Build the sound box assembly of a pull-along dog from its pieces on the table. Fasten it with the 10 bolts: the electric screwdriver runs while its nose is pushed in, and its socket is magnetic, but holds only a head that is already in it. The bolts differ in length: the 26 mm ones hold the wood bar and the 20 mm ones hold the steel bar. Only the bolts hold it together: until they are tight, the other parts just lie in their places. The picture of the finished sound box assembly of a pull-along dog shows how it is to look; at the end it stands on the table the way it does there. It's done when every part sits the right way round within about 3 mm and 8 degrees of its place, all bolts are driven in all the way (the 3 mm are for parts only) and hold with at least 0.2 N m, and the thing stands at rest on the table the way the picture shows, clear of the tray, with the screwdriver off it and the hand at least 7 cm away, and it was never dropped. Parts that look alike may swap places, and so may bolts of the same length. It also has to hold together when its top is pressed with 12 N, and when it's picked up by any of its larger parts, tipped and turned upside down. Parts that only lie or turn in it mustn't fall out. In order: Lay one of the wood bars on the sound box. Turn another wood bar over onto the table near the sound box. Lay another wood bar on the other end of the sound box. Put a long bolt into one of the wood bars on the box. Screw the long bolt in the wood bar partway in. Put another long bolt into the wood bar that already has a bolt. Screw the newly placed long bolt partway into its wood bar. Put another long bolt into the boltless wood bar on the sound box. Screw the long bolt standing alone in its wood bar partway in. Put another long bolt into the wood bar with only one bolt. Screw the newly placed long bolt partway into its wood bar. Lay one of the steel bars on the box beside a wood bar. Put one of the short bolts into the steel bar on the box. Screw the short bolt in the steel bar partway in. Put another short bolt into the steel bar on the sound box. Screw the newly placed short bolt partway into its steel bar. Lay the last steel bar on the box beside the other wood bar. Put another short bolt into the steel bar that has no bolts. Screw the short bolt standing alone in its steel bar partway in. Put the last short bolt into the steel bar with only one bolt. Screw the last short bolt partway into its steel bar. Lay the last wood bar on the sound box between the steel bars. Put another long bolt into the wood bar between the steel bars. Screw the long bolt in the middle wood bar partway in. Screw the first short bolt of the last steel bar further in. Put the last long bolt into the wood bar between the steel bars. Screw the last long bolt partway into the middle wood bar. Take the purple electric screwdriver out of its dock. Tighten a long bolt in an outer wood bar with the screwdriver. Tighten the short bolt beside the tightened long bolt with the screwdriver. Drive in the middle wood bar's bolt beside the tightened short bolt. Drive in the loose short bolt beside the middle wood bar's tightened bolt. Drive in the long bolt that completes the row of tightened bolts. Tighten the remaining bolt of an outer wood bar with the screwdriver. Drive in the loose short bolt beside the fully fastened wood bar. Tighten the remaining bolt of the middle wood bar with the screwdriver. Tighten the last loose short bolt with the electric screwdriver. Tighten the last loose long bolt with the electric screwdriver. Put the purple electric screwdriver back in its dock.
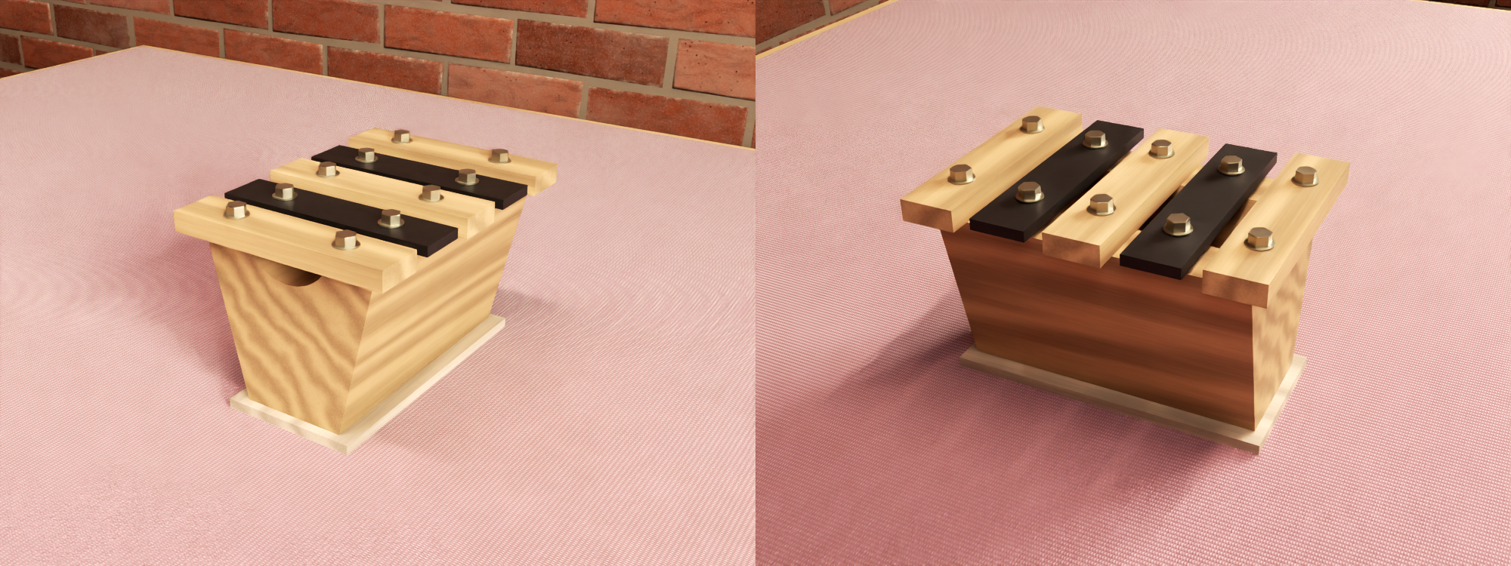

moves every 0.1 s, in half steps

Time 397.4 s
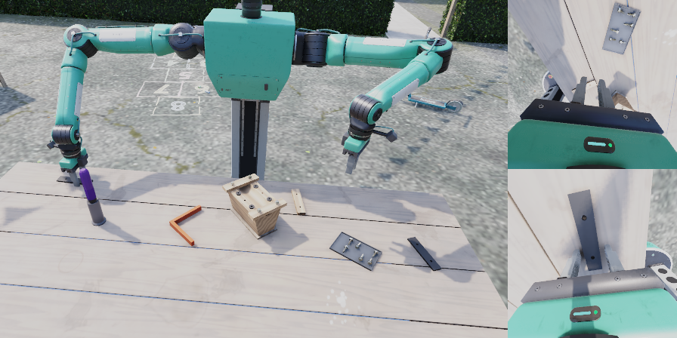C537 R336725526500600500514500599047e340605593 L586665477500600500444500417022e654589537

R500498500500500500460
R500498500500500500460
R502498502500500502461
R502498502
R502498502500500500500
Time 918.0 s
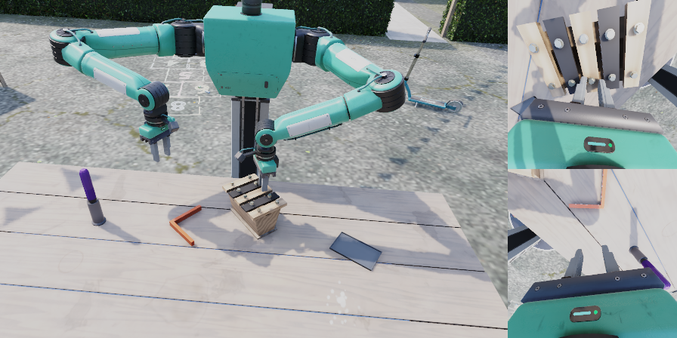C537 R432665487500600500444500417037e355593537 L517692485500600500473500596022e602600488

hold
hold
hold
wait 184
R500498502
R486496497500504500500 L502496502
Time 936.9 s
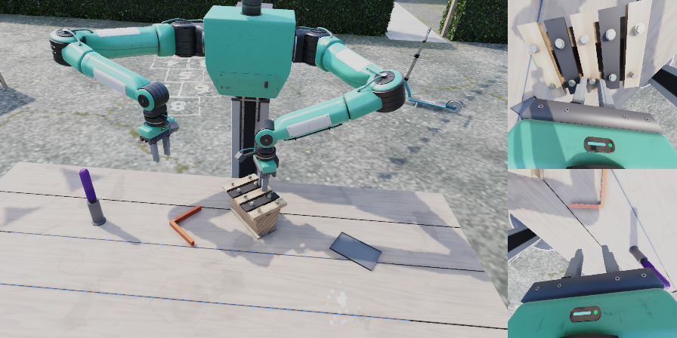C537 R432666487500600500444500417037e355593537 L517692485500600500473500596022e602600488

R469494492500510500500 L502490502
R451492489500514500500 L502478502500496500500
R435492488500518500505 L506464503500490500500
R420490481500524500500 L524452501498478502500
R411490475500526500506 L547448497498464502500
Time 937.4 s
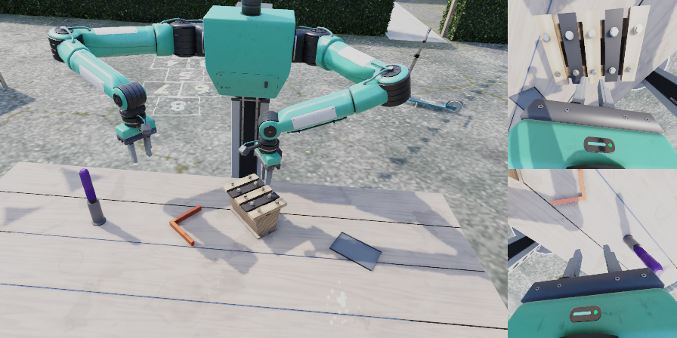C537 R414664482501600500430501428043e350593546 L520684484500600499462501592022e606596489

R409492476500526502500e482498539 L574456494500450500500
R410494481500526502505 L591466491502440500500e584482549
R412490479500528502500 L600472489502436500500
R411488475500528502500 L600474487500434500500
R407492476500526500500 L598476488500432500500
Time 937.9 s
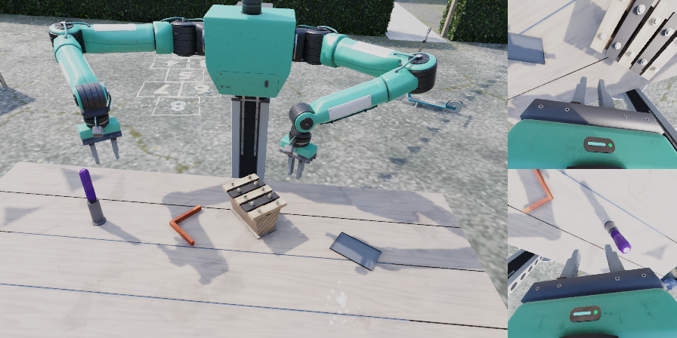C537 R389662475500600501414501448048e346593556 L545675481500600500417500556022e628591504

R408494478498526500500 L594470486500432500500
R418498482500524502500 L594470486502432498500e562488567
R434502485500518502500e500504500 L596472490502430500500
R461512490500510502500 L600474491500430500500
R486518497 L602476491500432498500
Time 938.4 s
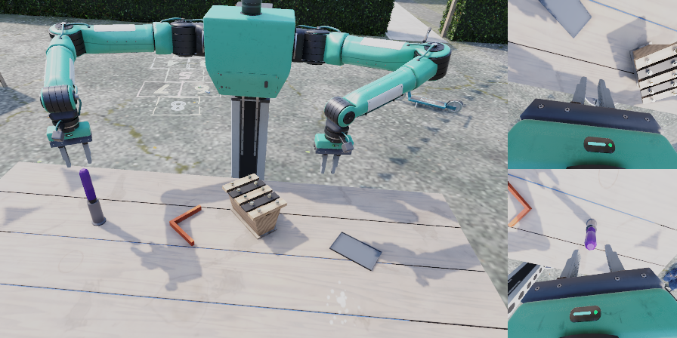C537 R372664471500600500407500463048e345594559 L571668478499600500400499494022e647589524

R502516502 L591484495500440498500
L576484494500448500500
R502498502 L556488494500462500500
L537492497500474498500
L518496499500486498500
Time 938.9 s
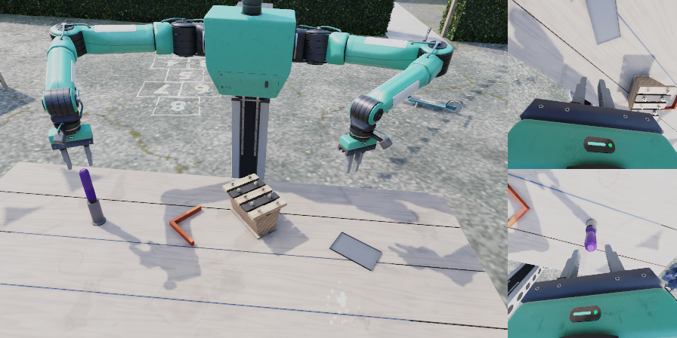C537 R372665471500600500407500463048e345595559 L587665476500600501410500457022e655591537

hold
hold
hold
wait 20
R502502502
R504512503500502500500
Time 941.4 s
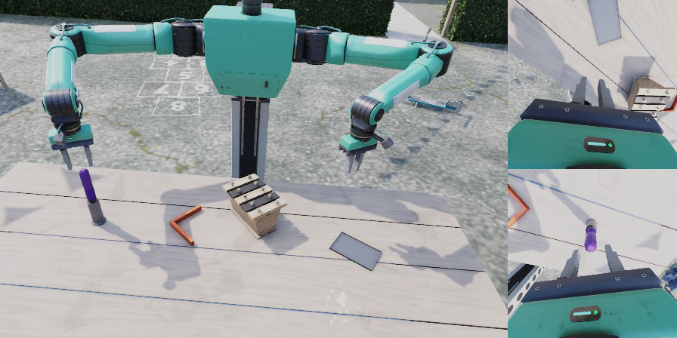C537 R372666471500600500407500463048e345595559 L587665476500600501410500456022e655591538

R505524505500504500500
R503536505498504500500
R502546502
R500548502
R500546502
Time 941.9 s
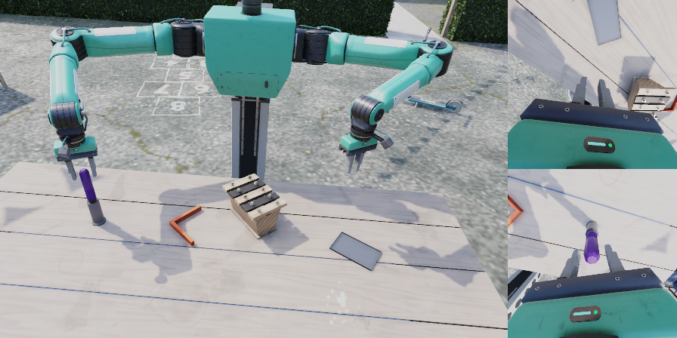C537 R373677471500600500406500465048e345598558 L587665476500600501410500456022e655591538

R500544502
R500542502
R499534504
R499524504
R499512504
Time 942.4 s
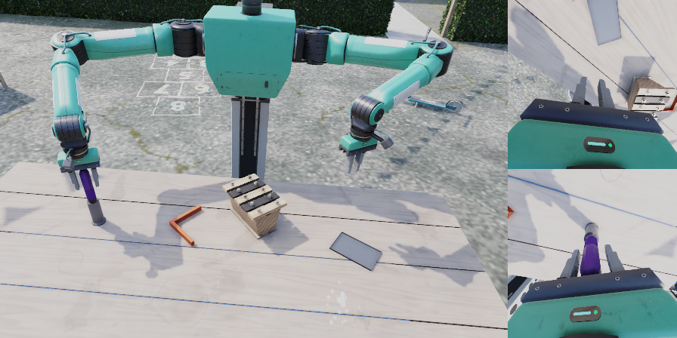C537 R372687472500600500406500465048e346601556 L587665476500600501410500456022e655591538

hold
hold
hold
R502496500500500500460
R502498502500500500460
R500498502500500500460
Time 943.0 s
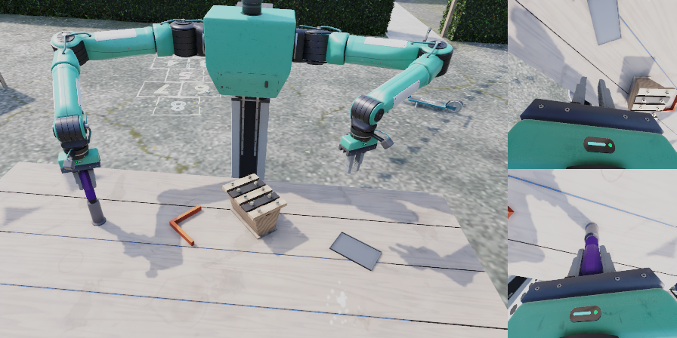C537 R373687472500600500406500465028e346601556 L587665476500600501410500456022e655591538

R498498502500500500472
R498498502
hold
hold
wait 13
R498486502
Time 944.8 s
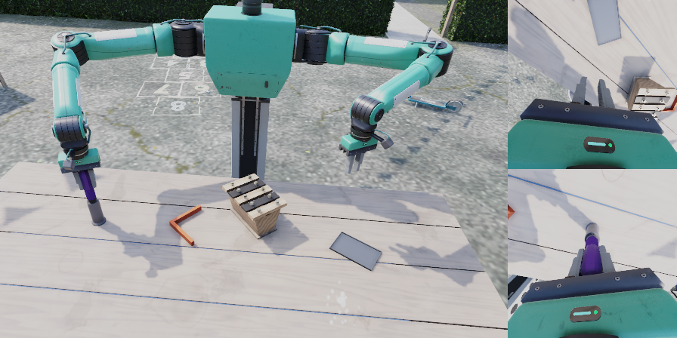C537 R373687472501600500406501465028e346601556 L587665476500600501410500456022e655591538

R499468504
R501446504e497480506
R505426505
R504412503
R502406502
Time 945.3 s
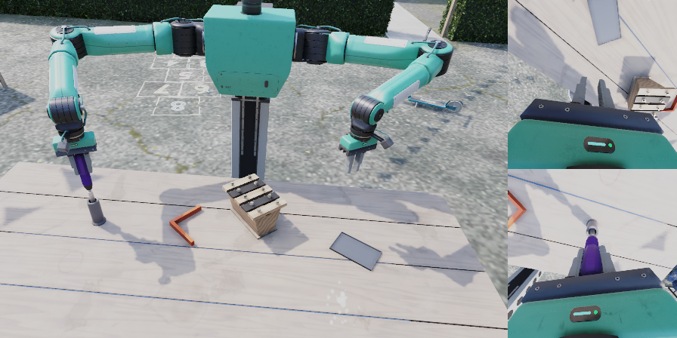C537 R373669472500600500406500465028e345596559 L587665476500600501410500456022e655591538

R505402505
R515402509
R546428513498500500500
R580460519e504484489
R597480523498500500500
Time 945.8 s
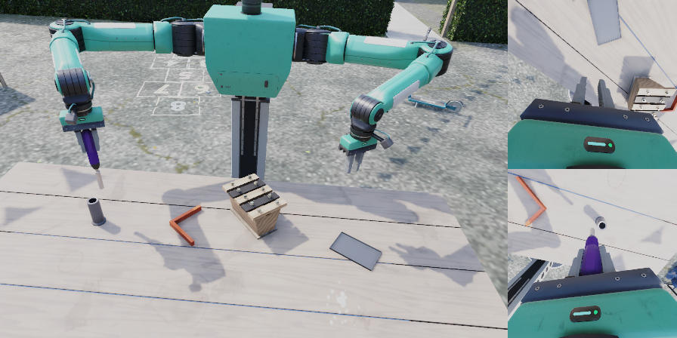C537 R385652475500600499406500465028e344592561 L587665476500600501410500456022e655591538

R600488521
R595492522498500498500
R594494522496500497500e512490468
R594494522
R595494522496500497500
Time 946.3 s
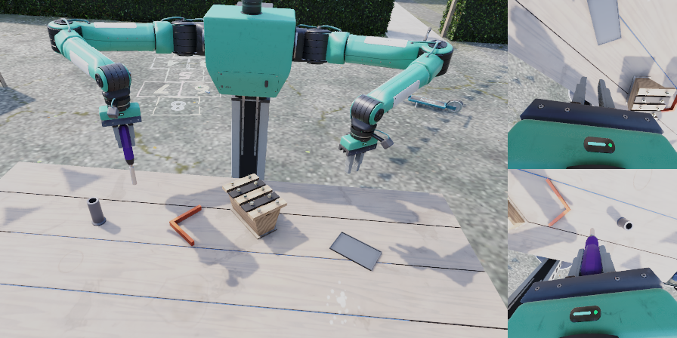C537 R411650480501600496406500465028e347590553 L587665476500600501410500456022e655591537

R598496521
R596498520498500500500e529488443
R594496518498500500500
R595492516496500497500
R595490516496500497500
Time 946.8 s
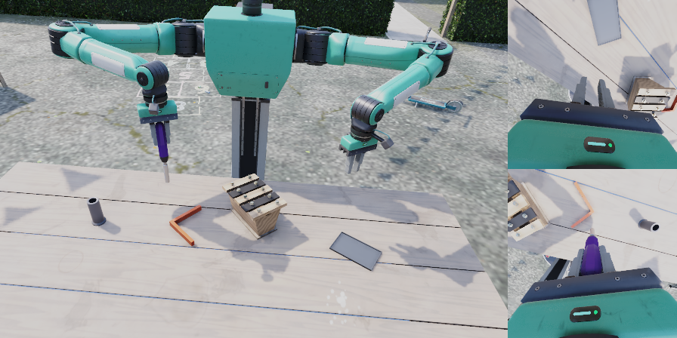C537 R437650485502600493406500465028e355587538 L587665476500600501410500456022e655591538

R594494520e547486434
R596496520498500500500 Le499496496
R598496521496500497500
R598494521496500497500
R596496520
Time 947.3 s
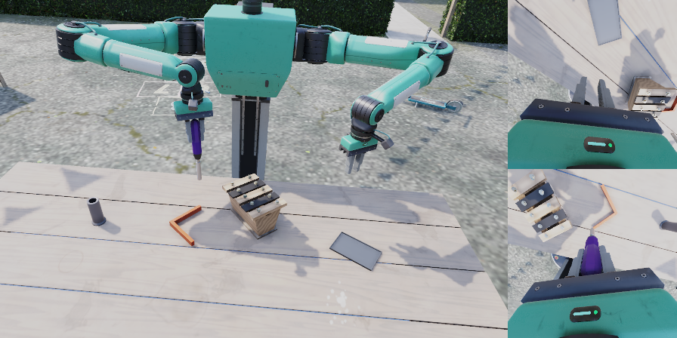C537 R463649490503600491406500465028e370583519 L587665476500600501410500456022e655591538

R595492522496500499500
R591490524496500497500
R581492522
R570494519498500498500 L497496504
R550502516e550496473
